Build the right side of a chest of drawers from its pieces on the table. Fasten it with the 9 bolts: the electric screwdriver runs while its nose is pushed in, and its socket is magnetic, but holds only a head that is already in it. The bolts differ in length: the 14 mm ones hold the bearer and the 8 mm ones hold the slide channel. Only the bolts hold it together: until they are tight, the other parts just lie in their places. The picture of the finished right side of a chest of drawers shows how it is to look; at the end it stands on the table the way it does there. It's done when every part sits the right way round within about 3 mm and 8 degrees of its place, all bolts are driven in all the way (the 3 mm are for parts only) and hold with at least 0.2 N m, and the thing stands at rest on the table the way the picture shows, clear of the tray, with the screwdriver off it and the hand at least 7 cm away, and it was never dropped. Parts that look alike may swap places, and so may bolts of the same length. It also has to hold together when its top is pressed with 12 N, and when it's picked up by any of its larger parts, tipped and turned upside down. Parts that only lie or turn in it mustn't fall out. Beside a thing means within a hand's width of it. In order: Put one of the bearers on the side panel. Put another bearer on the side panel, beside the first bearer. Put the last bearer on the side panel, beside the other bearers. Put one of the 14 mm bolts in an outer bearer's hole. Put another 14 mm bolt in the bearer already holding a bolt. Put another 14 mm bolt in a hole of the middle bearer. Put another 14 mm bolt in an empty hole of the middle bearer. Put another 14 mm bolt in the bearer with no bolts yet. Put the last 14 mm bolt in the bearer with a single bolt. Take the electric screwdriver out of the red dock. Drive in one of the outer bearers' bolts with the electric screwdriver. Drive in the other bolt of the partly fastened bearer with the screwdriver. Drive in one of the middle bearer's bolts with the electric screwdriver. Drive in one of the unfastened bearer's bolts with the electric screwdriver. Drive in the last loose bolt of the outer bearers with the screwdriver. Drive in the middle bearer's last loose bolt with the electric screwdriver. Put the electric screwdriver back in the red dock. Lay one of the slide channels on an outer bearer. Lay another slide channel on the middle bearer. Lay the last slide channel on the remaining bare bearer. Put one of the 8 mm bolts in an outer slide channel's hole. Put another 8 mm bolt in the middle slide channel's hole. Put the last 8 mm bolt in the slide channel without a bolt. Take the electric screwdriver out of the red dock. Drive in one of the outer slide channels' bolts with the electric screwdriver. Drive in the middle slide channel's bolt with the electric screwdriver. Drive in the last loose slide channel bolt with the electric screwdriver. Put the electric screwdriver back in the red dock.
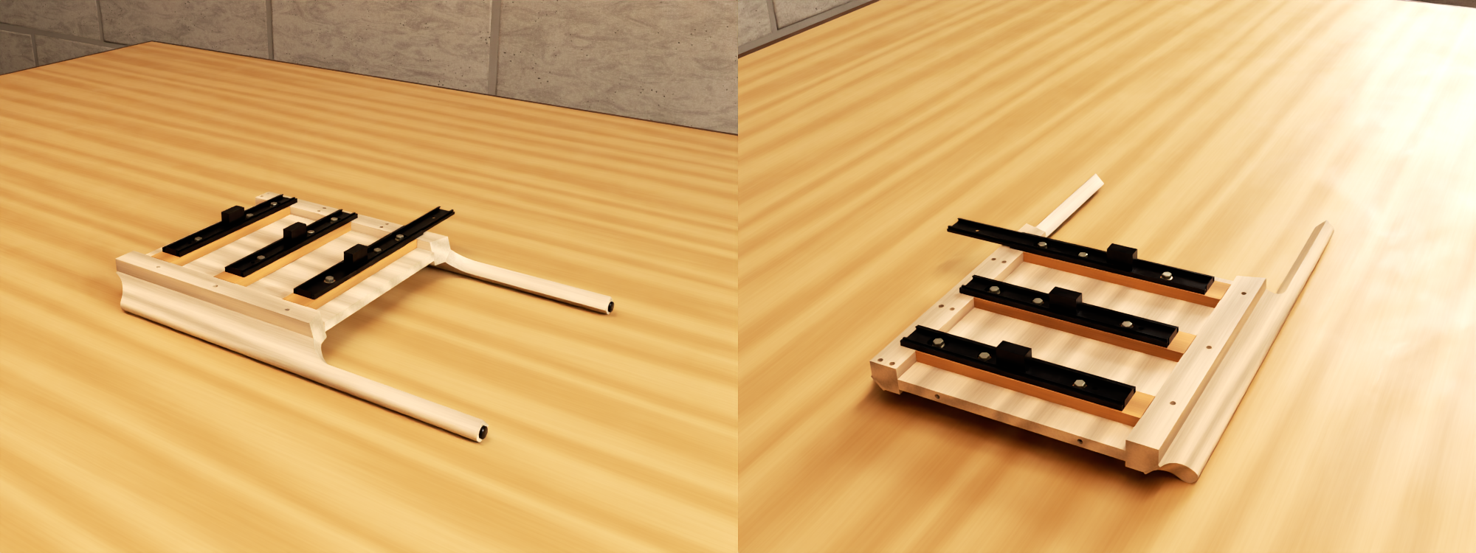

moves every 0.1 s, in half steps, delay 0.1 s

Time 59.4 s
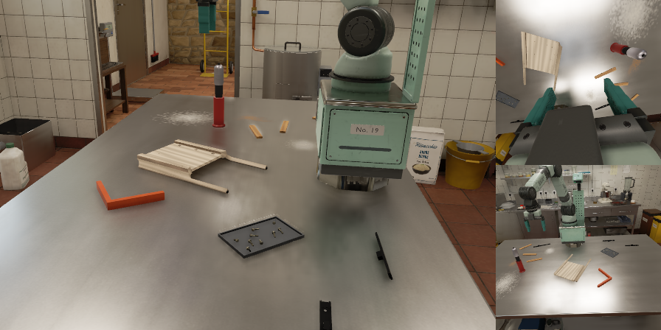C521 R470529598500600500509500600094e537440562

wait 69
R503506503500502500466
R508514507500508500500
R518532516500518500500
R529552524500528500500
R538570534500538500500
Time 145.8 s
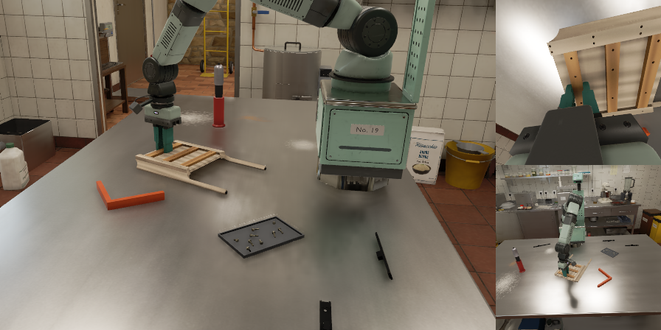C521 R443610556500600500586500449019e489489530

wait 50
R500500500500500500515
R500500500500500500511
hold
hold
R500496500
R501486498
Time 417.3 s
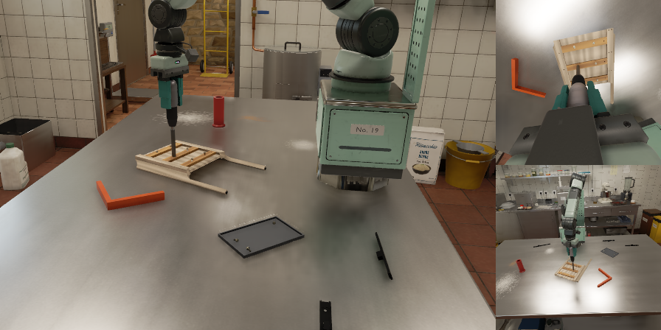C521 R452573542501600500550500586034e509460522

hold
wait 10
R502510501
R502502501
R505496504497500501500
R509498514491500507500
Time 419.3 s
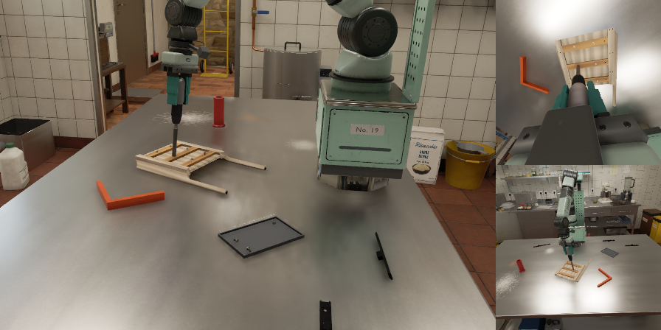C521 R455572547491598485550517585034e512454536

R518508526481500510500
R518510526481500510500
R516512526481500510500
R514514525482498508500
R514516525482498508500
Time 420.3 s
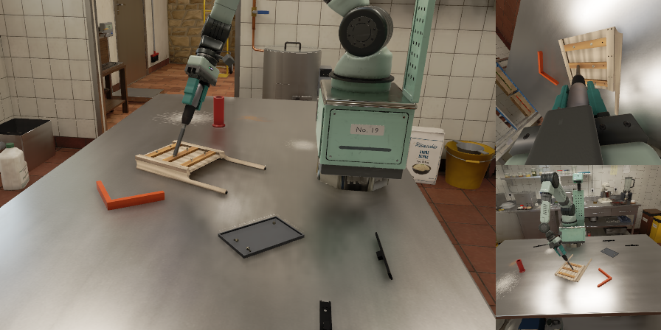C521 R462577559473585455544553573034e515456568

R503470475513500490500
R503464454524500482500
R504460431537498476500e520462385
R506464419543498474500e521470377
R503476422544500475500
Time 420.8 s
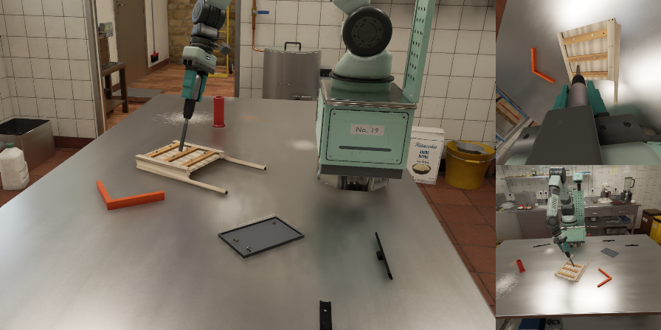C521 R463569550484594470548534581034e519449551

R503490432540502479500
R500498451529500486500
R500502472516500491500
R499502487
hold
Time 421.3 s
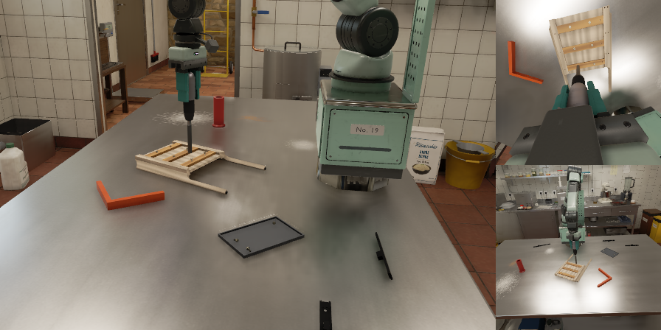C521 R464567535500600499551500586034e520449526

hold
hold
hold
R500498500
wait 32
R503500499
R503502497
R504506495
R503510497
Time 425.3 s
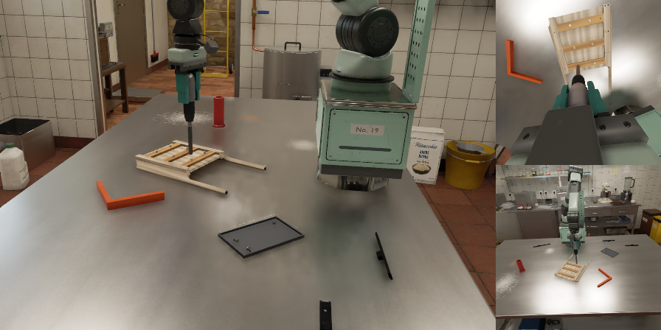C521 R464567535501600500551500586034e520450525

R503510499
R500508500
R500508500
R500508500
R500506500
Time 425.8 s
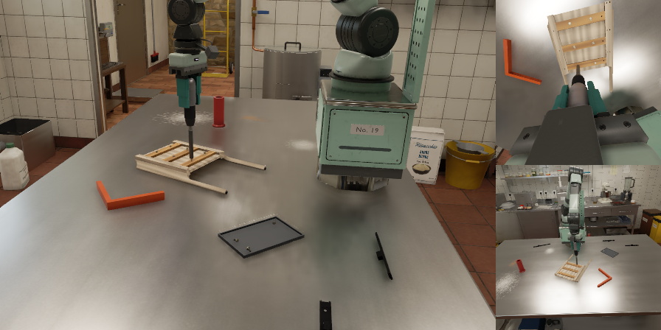C521 R465570534501600500551500586034e519451524

R499510502
R499512502
R499512502
R500512500
R498512499
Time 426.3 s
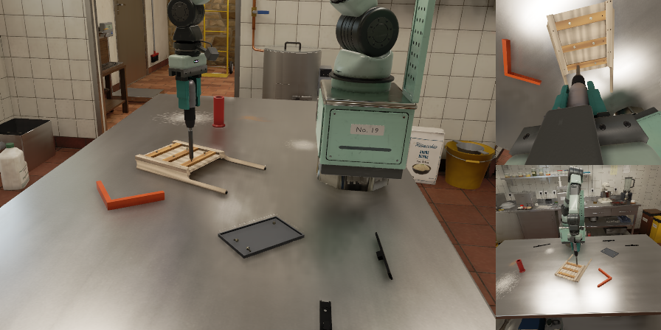C521 R465571534501600499551500586034e518451525

R500512500
R500512500501500503500
hold
hold
R500512500
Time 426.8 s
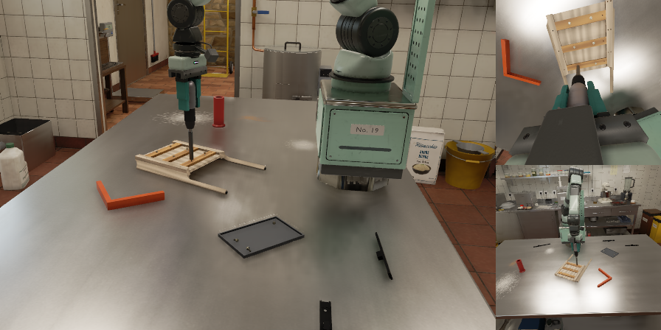C521 R465572534501600500551500586034e517452524

hold
R500512500
hold
hold
R500512500
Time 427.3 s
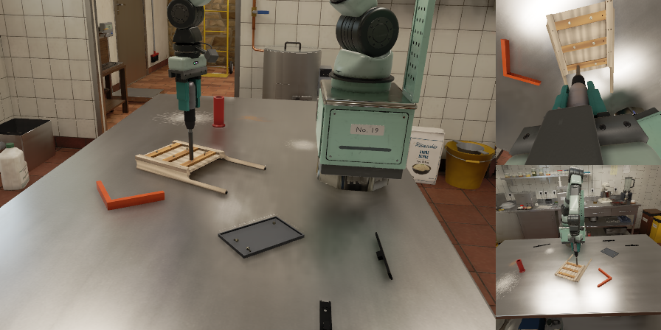C521 R465572534501600500551499586034e517452524

hold
hold
R500512500
hold
hold
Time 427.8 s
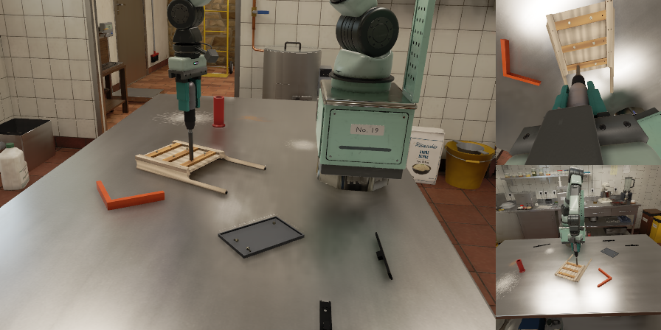C521 R465572534501600500551499586034e517452524

hold
R500512500
hold
hold
hold
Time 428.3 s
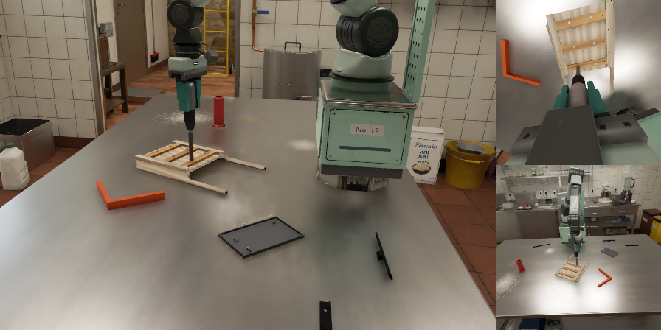C521 R465572534501600500551499586034e517452524

hold
hold
hold
R500512500
hold
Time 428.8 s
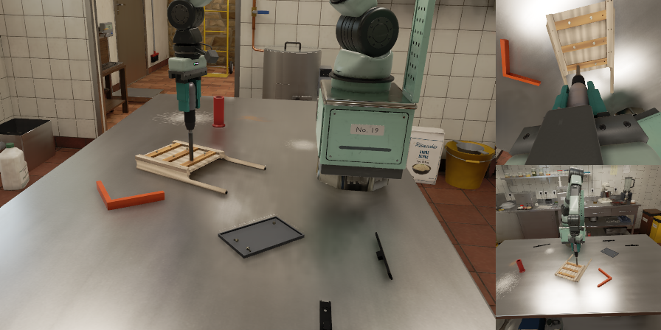C521 R465572534501600500551499586034e517452524

hold
R500512500
hold
hold
R500512500
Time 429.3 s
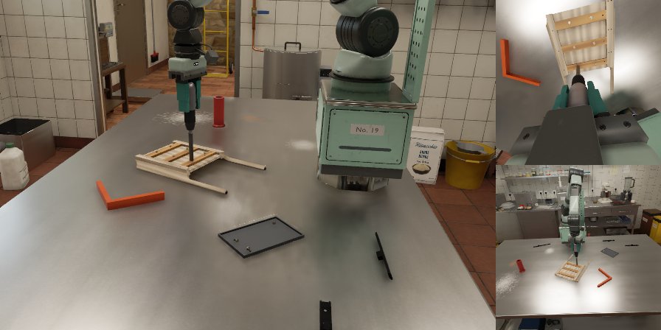C521 R465572534501600500551499586034e517452524

hold
hold
hold
hold
R500512500
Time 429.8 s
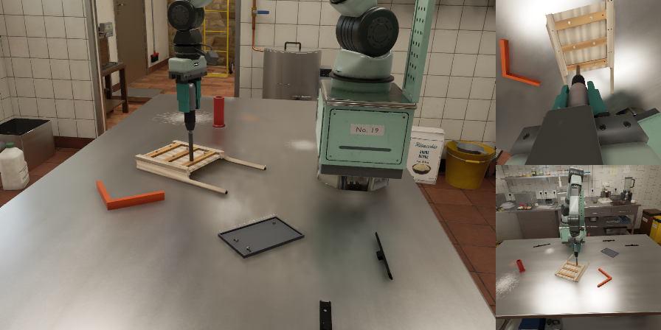C521 R465573534501600500551499586034e517452524

hold
hold
hold
R500512500
hold
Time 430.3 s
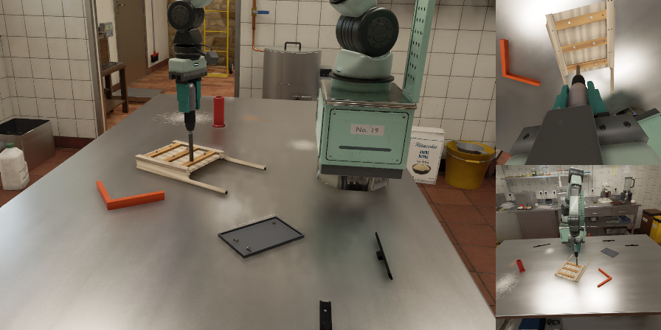C521 R465573534501600500551499586034e517452524

hold
hold
hold
hold
hold
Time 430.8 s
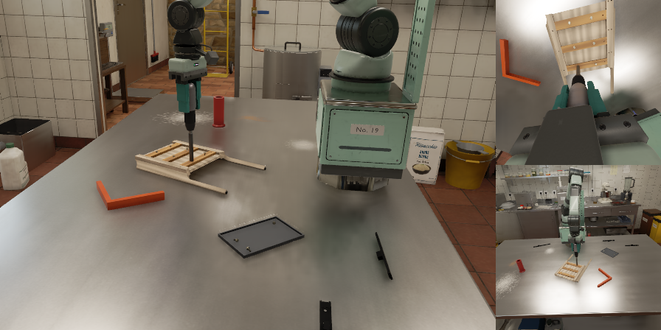C521 R465573534501600500551499586034e517452524

hold
hold
hold
hold
hold
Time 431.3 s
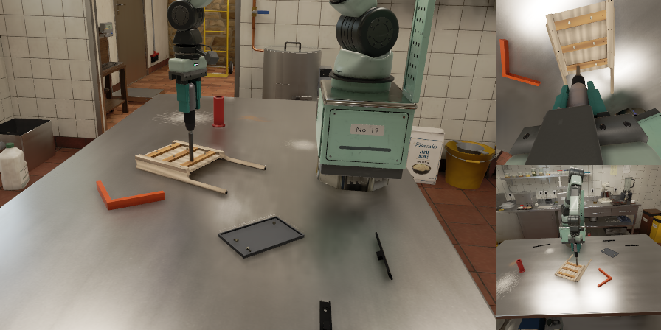C521 R465573534501600500551499586034e517452524

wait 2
R500508500
R499500502
R503496508496500505500
R510498517488500508500
R514504525482500512500
R517504528480500512500
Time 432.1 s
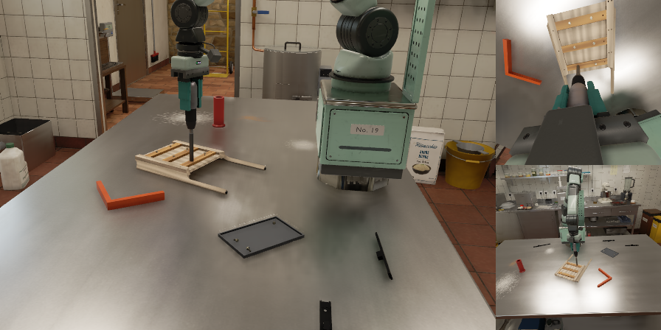C521 R466572536498600496551505586034e518450528

R517504528480502512500
R518506526480500512500
R518508526480500512500
R517510528480500512500
R518512526480500512500
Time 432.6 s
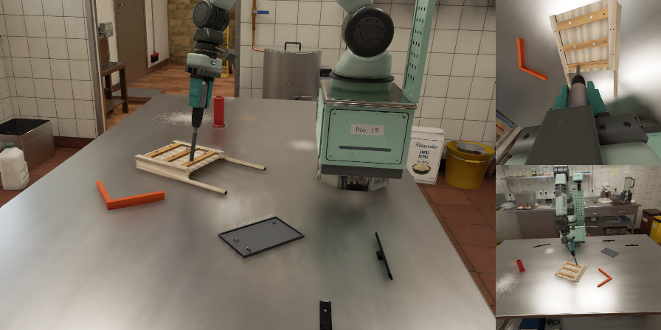C521 R470573543486596476549528583034e521447550

R518514526480500512500
R516514524481500510500
R514512525481500510500
R513508520484500509500
R508498512491500505500
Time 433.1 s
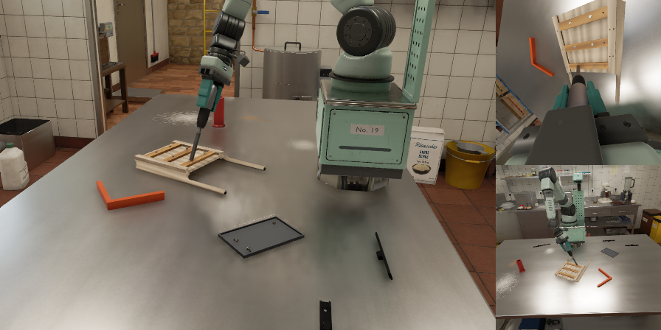C521 R474576549475587458545549575034e525451575

R502486505
R501476503505500498500
R500470500516500491500
R495464491530500484500e504458398
R490460487541500478500e503462379
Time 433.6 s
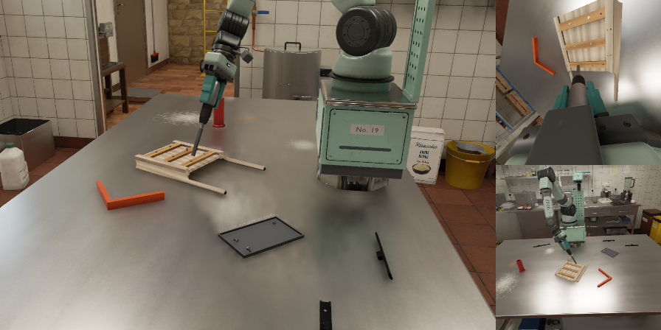C521 R475572551476588459545547576033e527448572

R484472485547500473500e492478374
R484484487545500473500e478498392
R485494490537502478500
R487500495526502484500
R494502498514500493500
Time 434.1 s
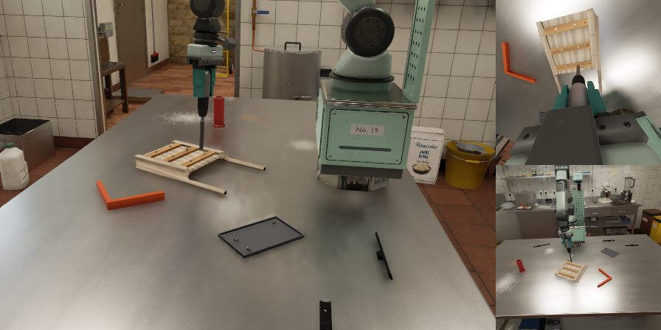C521 R472567548496600495551506586034e525444544

hold
hold
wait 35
R500500500
R503502497
R506504496
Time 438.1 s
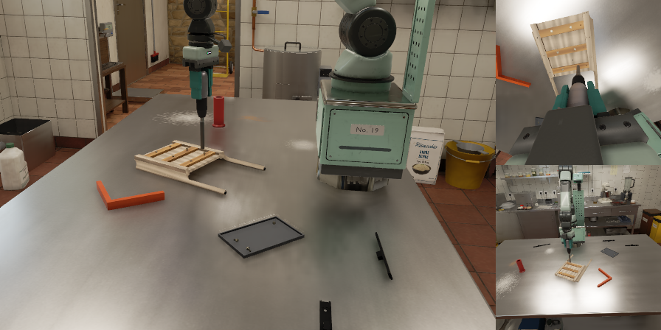C521 R471567547500600501551500586034e523445540

R505506493
R503508497
R503508499
R500508500
R500508500
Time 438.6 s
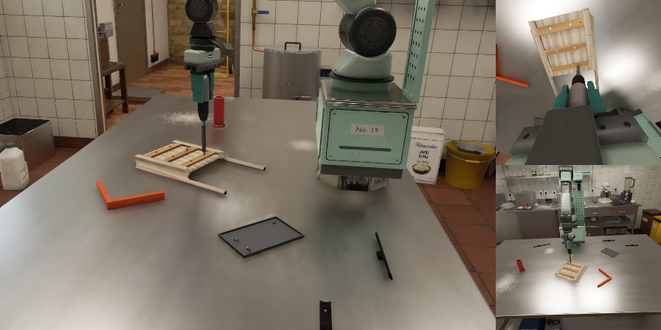C521 R472569547500600501551500586034e522446540

R499508502
R500510500
R500512500
R500512500500500500500
R502512501
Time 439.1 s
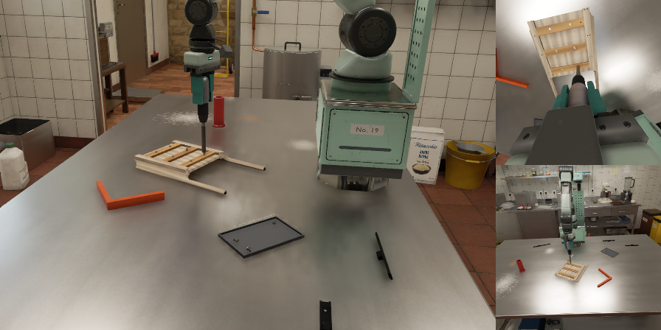C521 R472570547500600501551499586034e521447540

R500514500
R502516501
R500516500
R500518500
hold
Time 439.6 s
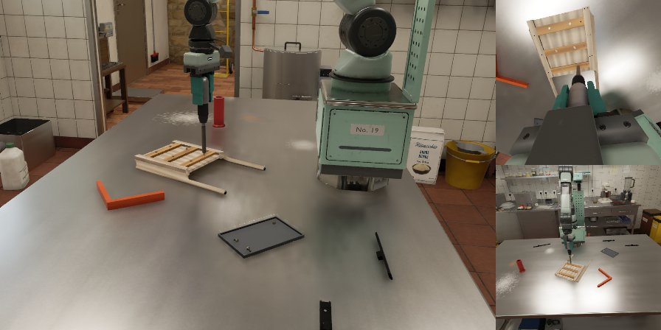C521 R472571547501600500551499586034e521447540

R500498500500500500500
hold
hold
hold
hold
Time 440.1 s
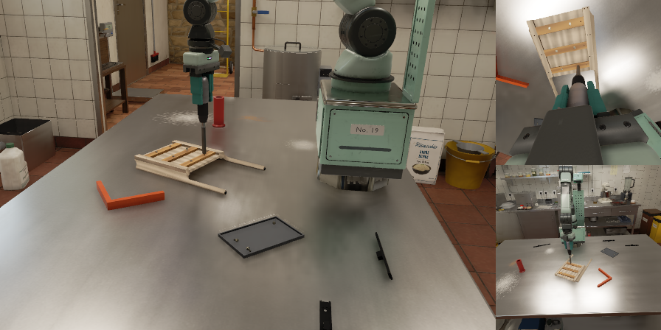C521 R472570547501600500551499586034e521447540

hold
hold
R501502498499500502500
hold
R501504498
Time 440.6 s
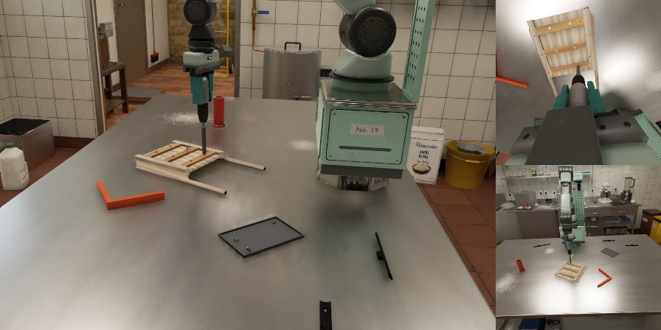C521 R472570547501600500551499586034e521447540

R500506500
R500508500
R501508498
R501508498
R501508498
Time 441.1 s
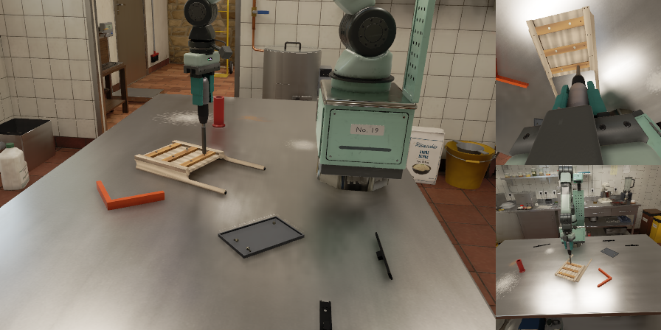C521 R472571547500600500551499586034e520447540

R501508498
R501508498
R501508498
hold
R500508500
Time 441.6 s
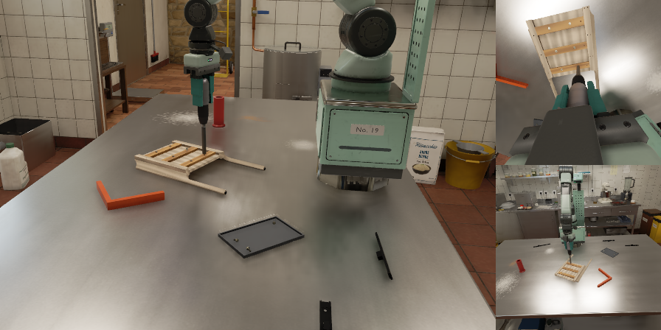C521 R472571547500600501551499586034e520447540

hold
R500510500
hold
hold
hold
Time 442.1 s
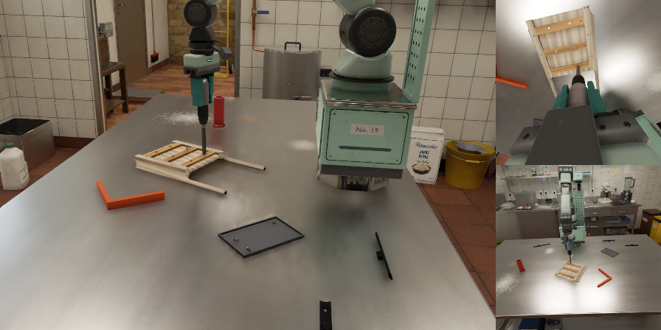C521 R472572547501600500551499586034e520448540

R501510498
hold
R503510499
hold
hold
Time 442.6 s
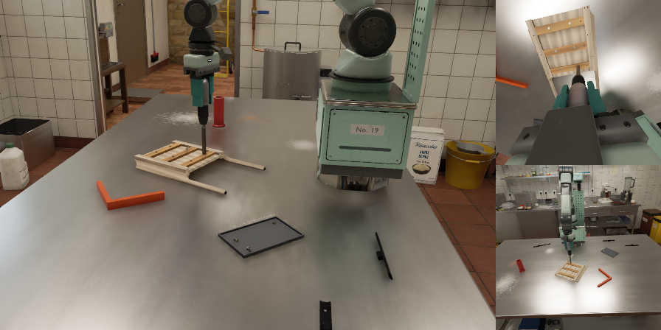C521 R472572547501600500551499586034e520448540

hold
hold
hold
hold
hold
